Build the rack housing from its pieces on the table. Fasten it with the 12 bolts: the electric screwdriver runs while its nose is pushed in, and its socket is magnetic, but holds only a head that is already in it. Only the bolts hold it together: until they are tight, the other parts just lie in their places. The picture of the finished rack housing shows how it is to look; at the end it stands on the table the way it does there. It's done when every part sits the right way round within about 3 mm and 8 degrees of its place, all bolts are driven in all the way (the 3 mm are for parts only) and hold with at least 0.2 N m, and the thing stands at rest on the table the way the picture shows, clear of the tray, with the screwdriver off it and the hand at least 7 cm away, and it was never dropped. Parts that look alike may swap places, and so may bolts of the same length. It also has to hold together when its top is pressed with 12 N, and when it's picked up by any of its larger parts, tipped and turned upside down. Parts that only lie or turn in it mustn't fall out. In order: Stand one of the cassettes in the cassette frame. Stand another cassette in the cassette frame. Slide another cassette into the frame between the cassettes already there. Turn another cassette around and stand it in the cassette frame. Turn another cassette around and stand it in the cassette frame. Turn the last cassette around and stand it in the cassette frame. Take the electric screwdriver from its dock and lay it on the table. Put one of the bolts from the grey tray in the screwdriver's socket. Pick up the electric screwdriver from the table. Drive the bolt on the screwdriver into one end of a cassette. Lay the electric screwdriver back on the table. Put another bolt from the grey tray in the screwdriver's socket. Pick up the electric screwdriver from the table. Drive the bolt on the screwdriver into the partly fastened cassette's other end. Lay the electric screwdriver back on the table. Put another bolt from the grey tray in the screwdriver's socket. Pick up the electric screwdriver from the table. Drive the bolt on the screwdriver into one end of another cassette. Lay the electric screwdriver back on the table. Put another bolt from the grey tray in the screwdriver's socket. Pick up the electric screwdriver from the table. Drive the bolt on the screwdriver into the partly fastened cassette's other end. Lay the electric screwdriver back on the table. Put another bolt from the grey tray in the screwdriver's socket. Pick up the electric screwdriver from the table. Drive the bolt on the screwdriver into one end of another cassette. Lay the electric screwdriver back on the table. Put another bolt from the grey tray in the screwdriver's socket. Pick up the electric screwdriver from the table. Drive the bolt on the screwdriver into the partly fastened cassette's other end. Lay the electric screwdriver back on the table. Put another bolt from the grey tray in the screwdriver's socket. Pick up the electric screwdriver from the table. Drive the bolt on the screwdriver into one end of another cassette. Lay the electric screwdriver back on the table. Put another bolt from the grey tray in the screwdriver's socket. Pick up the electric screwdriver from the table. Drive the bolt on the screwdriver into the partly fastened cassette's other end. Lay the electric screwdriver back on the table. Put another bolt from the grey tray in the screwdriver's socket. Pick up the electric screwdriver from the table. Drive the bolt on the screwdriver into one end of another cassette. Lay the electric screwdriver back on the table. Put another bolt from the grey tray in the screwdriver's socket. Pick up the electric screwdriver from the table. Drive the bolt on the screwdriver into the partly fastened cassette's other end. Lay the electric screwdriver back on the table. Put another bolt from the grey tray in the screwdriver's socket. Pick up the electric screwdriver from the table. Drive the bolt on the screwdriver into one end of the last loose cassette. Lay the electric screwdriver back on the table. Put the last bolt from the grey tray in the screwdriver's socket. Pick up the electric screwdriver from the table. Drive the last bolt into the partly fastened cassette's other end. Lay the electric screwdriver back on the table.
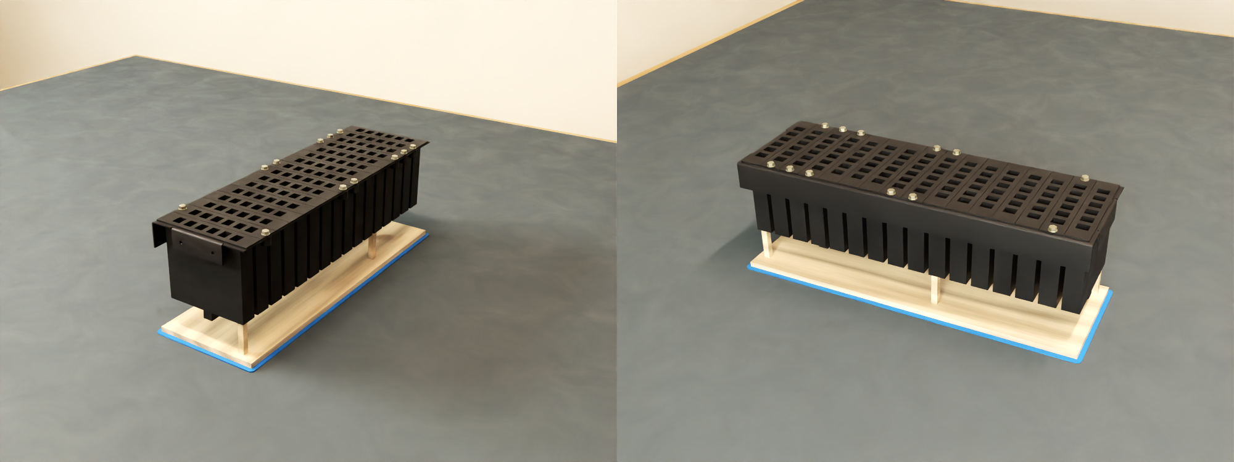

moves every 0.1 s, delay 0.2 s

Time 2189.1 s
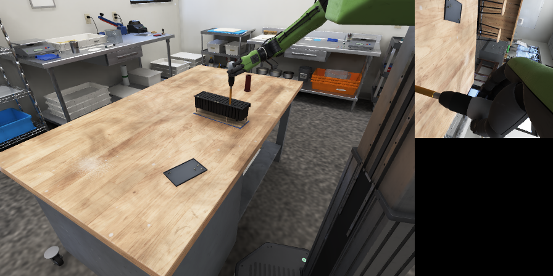C533 R528580520423547543452502412027t516525624i524569625m506566626r490543556e611505483

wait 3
Rt500519495
hold
hold
R501500500
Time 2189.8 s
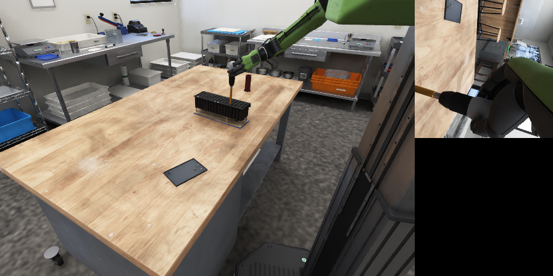C533 R529580521423547543452502412027t516525624i524569625m506566626r490543556e611505483

hold
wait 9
R499499499
R499500499
R499502499500501500500
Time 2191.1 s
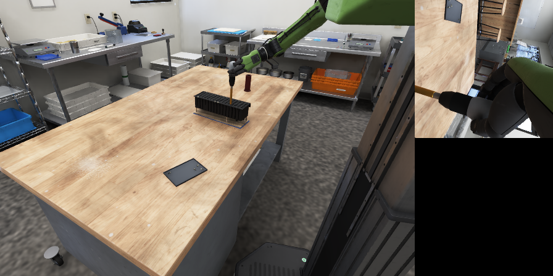C533 R529580521423547543452502412027t516525624i524569625m506566626r490543556e611505483

R499504499500502500500
hold
hold
hold
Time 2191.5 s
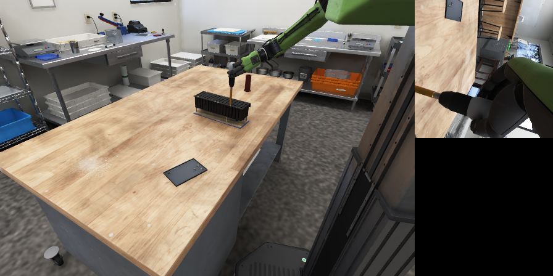C533 R529582521424547545451502413027t516525624i524569625m506566626r490543556e611506482

hold
hold
hold
hold
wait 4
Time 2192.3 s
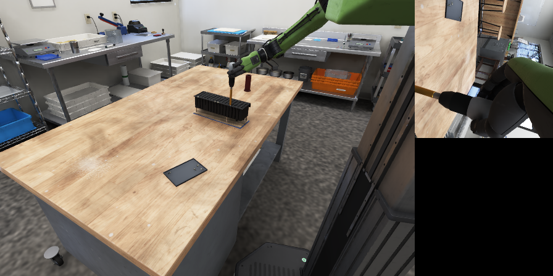C533 R529582521424547545451502413027t516525624i524569625m506566626r490543556e611506482

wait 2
R501500500t501529490i498485496m499487495
R502501501499501501500t502533487i498482495m499485494
R502502501t502535486i498481494m500483493
hold
R500501500500501500500
R500502500
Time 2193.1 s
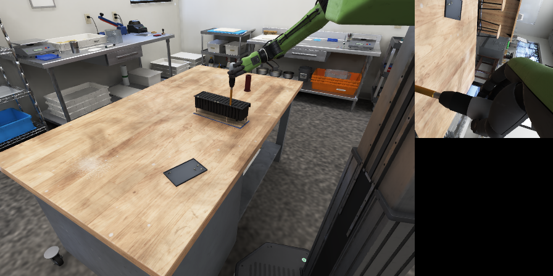C533 R529582521424546545450501414026t516526624i524568625m506566625r490543556e611507482

hold
R501503500500501500500
R500504501
R500504501500501499500
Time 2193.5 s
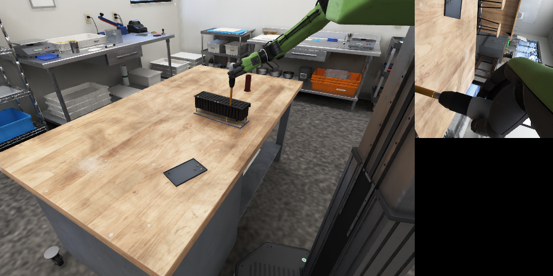C533 R529582521424546546449501414026t515526624i524568625m507566625r490543556e611508481

Rt503534486
R501503500
R502503500500501499500t504534486
hold
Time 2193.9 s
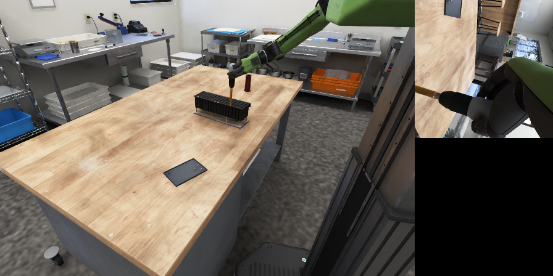C533 R529583521424546546448501415026t515526624i524568625m507566625r490543556e611509481

R502503501
Rm498484493
R501503501500502499500
hold
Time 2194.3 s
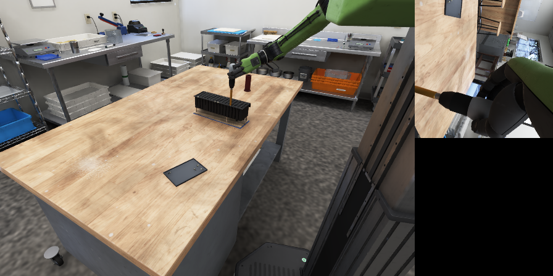C533 R529583521425546547448501415026t515526624i524568625m507566625r490543556e611509481

R501503500
hold
hold
R501503500
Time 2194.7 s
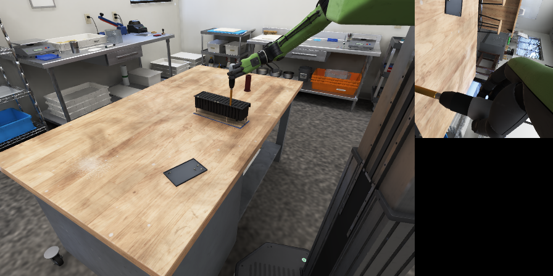C533 R529583521425546548447501416026t514526624i524568625m505566625r490543556e611509481

R501504500t505535486
R502504501500501500500
hold
R501503500
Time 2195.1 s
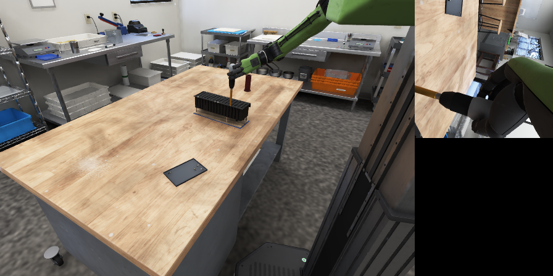C533 R529584521425546548447501415026t514526624i524568625m505566625r490543556e611509481

R501503500
R502503500500501499500
R502504500
Rt506535486
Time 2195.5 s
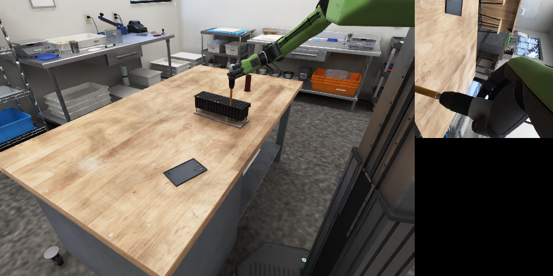C533 R529584521425546548446501416026t514526624i524568625m505566625r490543556e611510480

hold
R501504501500502499500
hold
hold
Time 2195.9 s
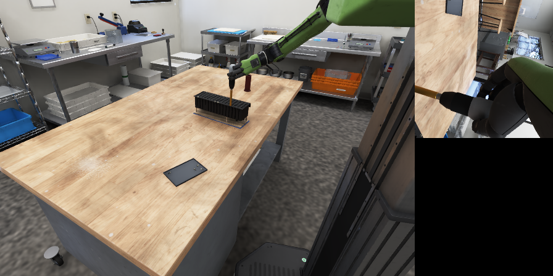C533 R529584521425546548446501416026t514526624i524568625m505566625r490543556e612510480

R502504500t507535486
hold
hold
R501504501
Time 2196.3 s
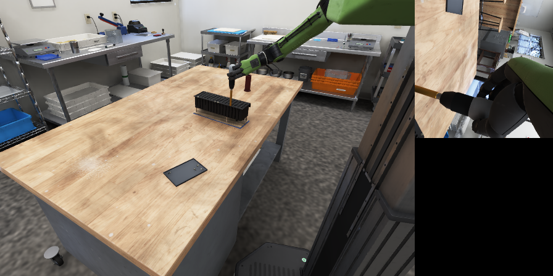C533 R529584521426546549445502416026t514526624i524568625m505566625r490543556e612510480

hold
Ri497481494
Rt509536486
Rt510537485i498484496m500487496
